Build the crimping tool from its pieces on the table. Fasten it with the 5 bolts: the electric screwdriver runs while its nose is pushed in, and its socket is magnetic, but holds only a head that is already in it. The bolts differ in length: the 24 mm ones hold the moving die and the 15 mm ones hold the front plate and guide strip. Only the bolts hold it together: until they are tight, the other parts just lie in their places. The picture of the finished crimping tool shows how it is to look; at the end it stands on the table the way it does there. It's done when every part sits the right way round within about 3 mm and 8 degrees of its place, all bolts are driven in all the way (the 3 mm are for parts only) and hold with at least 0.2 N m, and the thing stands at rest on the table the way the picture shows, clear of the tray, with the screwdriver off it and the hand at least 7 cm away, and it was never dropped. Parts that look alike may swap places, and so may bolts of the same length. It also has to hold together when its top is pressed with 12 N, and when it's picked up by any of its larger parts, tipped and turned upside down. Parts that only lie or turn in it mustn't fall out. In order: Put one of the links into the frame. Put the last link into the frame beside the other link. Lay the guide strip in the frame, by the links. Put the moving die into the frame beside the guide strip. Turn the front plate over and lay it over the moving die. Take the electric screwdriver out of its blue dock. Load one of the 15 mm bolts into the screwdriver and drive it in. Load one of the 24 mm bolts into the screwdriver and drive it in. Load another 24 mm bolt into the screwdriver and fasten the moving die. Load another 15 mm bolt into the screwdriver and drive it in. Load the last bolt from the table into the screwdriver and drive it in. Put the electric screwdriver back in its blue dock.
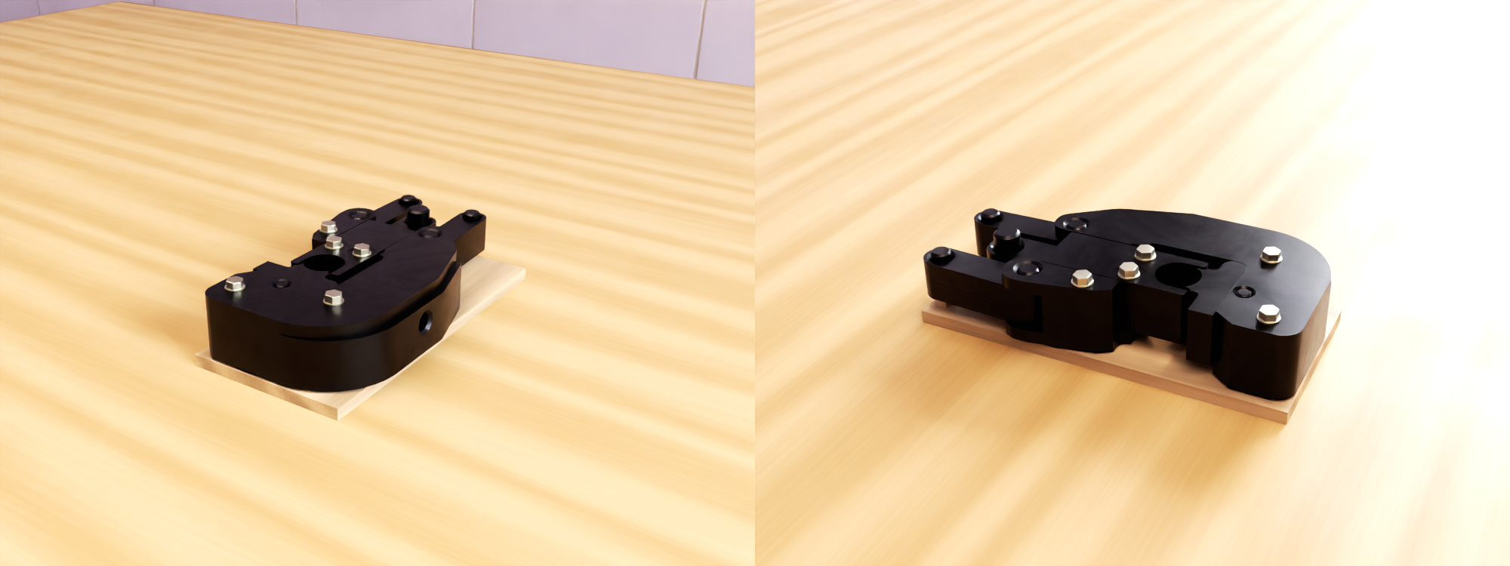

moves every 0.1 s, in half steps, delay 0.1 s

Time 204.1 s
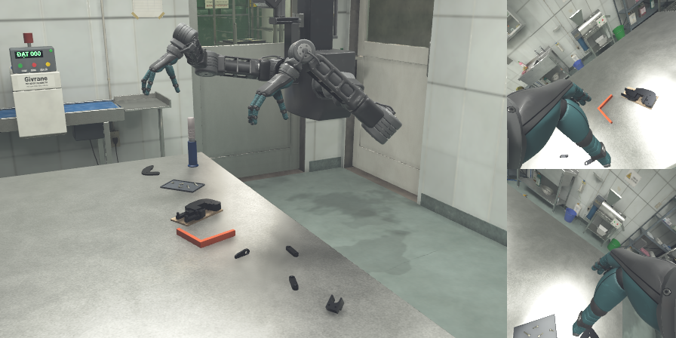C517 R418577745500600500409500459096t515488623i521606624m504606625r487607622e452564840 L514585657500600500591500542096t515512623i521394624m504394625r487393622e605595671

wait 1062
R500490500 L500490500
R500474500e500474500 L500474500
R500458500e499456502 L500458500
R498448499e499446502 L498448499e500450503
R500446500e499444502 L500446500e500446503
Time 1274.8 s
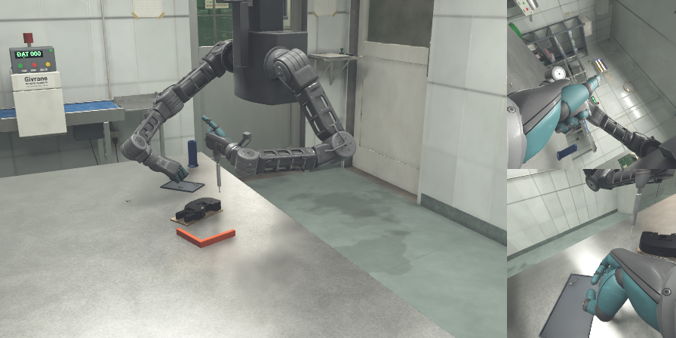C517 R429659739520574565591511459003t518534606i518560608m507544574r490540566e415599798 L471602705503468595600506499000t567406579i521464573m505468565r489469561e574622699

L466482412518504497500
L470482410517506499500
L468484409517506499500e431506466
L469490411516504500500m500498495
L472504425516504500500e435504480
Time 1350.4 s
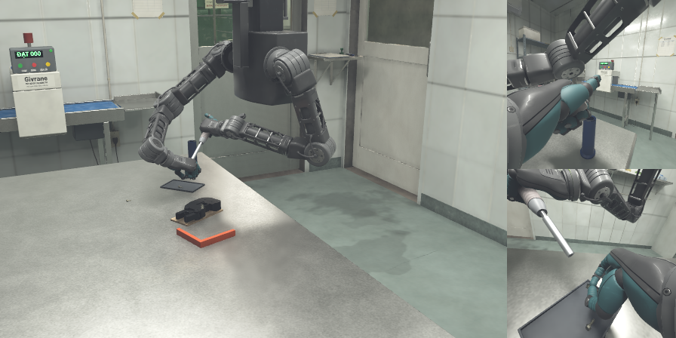C517 R440664748517587547598482496000t518540606i519553607m506545563r490543556e414604807 L455634808483563576587545481000t567406579i521466571m505469562r488471558e564632729

R481492486515532492500
R481492486516532490500e498496496
R481492486516532490500
R478490483516530490500
R481492486515526492500
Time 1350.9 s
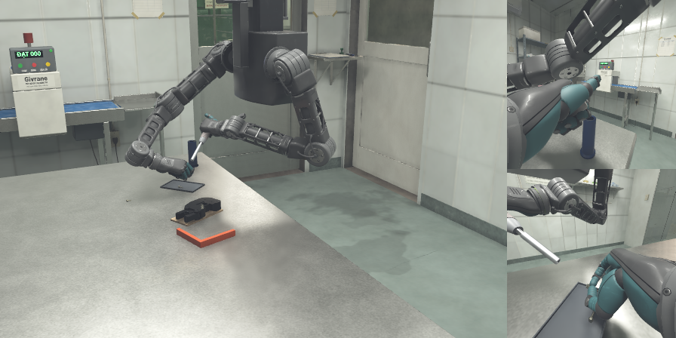C517 R436661744539576551590477464000t518540606i519553607m506545563r490543556e414604806 L455634808483563576587545481000t567406579i521466571m505469562r488471558e564632729

R488494489510520495500
R494496495505512497500
hold
R498500499
R498500499500500500500
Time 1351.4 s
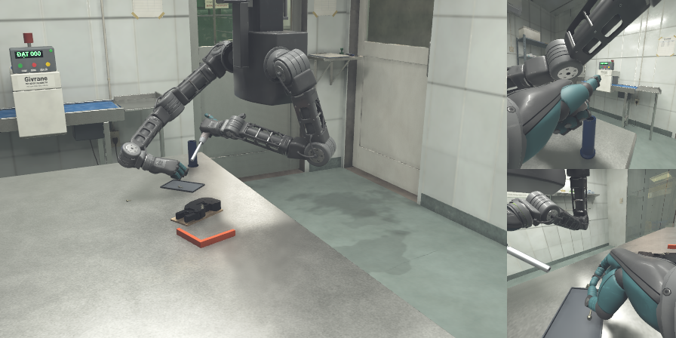C517 R434660742549571551584477451000t518540606i519553607m506545563r490543556e414604806 L455634808483563576587545481000t567406579i521466571m505469562r488471558e564632729

R500500500
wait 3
Rt501506497i501495497
Rt501509495i501492494
Ri502491494
Rt501510495
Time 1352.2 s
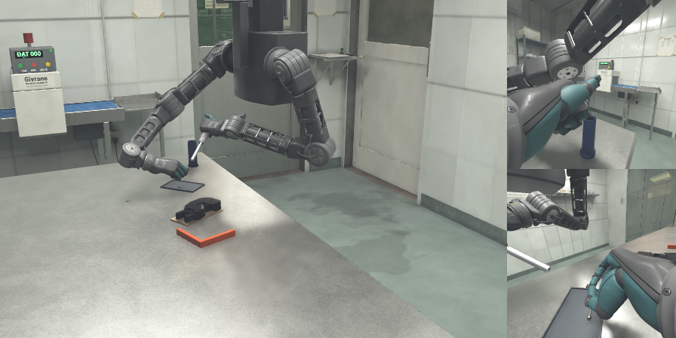C517 R434660742549571551584477451000t518540606i519553607m506545563r490543556e414604806 L455634808483563576587545481000t567406579i521466571m505469562r488471558e564632729

hold
hold
Ri502490494
hold
hold
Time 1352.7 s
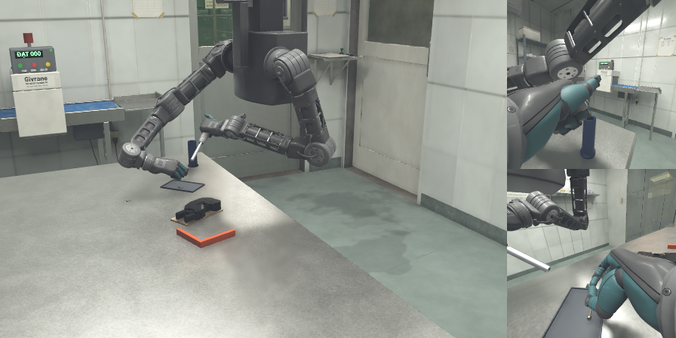C517 R434660742549571551584477451000t518540606i519553608m506545563r490543556e414604806 L455634808483563576587545481000t567406579i521466571m505469562r488471558e564632729

hold
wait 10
Rt502510494
hold
hold
hold
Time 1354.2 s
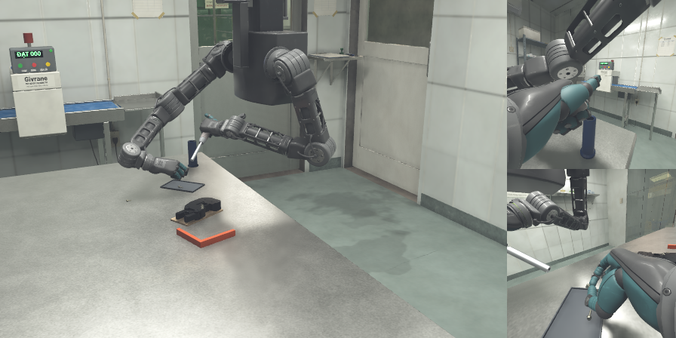C517 R434660742549571551584477451000t518540606i520553608m506545563r490543556e414604806 L455634808483563576587545481000t567406579i521466571m505469562r488471558e564632729

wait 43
Rt502510494
hold
hold
hold
hold
hold
hold
hold
hold
hold
hold
hold
hold
hold
hold
hold
hold
hold
hold
hold
hold
hold
hold
hold
hold
hold
hold
hold
hold
hold
hold
hold
Rt503510494
hold
hold
hold
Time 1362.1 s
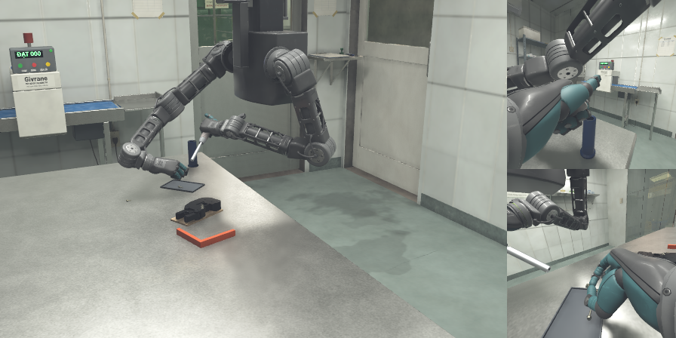C517 R434660742549571551584477451000t519540606i520553608m506545563r490543556e414604806 L455634808483563576587545481000t567406579i521466571m505469562r488471558e564632729

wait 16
L498500496
L492504482498500496500
L484510467499502492500
L476512455499502489500
L475514449498502490500
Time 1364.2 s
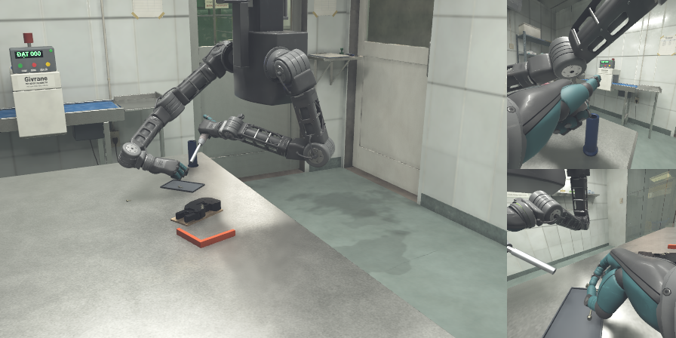C517 R434660742549571551584477451000t519540606i520553608m506545563r490543556e414604806 L453635805486564576588543481000t567406579i521466571m505469562r488471558e562632727

L480514456498502490500
L485512468498502490500
L490506484
L497500495
hold
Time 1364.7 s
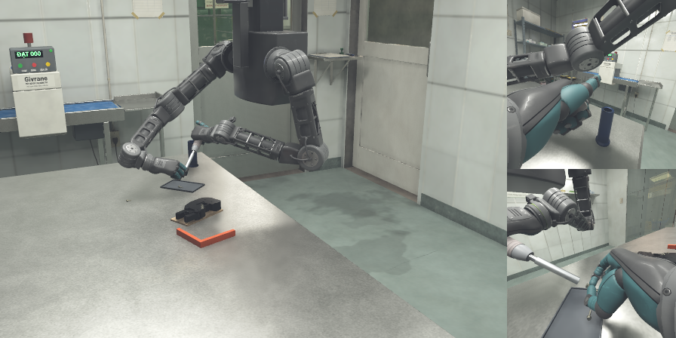C517 R434660742549571551584477451000t519540606i520553608m506545563r490543556e414604806 L448639795492565576591535479000t567406579i521466571m505469562r488471558e556634720

hold
Rt501510495
Ri501490493
hold
hold
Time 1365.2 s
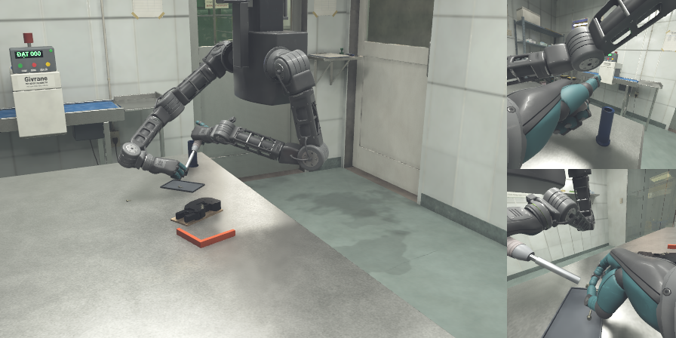C517 R434660742549571551584477451000t519540606i520553608m506545563r490543556e414604806 L449639795492565576591535479000t567406579i521466571m505469562r488471558e556634720

hold
hold
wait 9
Rt502510494
hold
hold
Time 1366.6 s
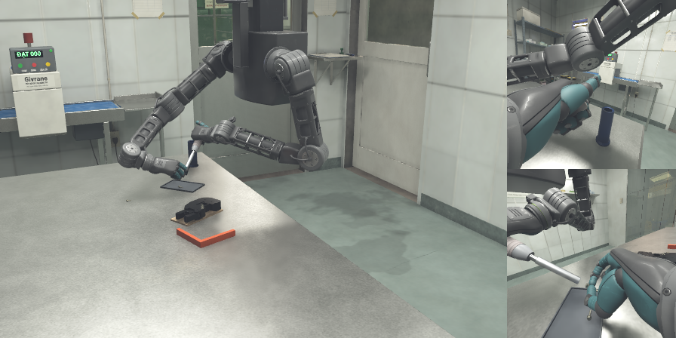C517 R434660742549571551584477451000t519540606i521553608m506545563r490543556e414604806 L449639795492565576591535479000t567406579i521466571m505469562r488471558e556634720

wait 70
Rt503510494
hold
hold
Rt502510494
hold
hold
hold
hold
hold
hold
hold
hold
hold
hold
hold
hold
L498498499
L495496496500498500500
